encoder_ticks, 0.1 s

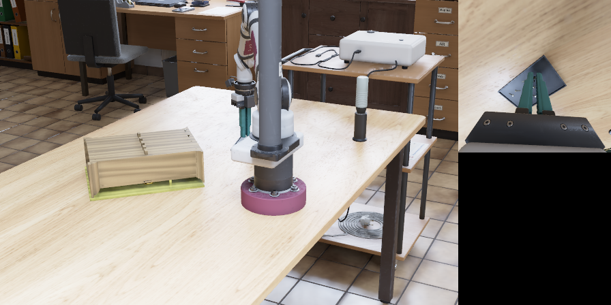R joints 53 53 81 -13 52 143, 291 -385 786, 1 -1 -100, -50 -86 0, 6. Camera -715 1460 1517, 47 -81 -35, -87 -49 -2
2653,2656,2970,1900,2636,3677,6

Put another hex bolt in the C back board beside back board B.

2647,2595,3056,1956,2572,3612,0
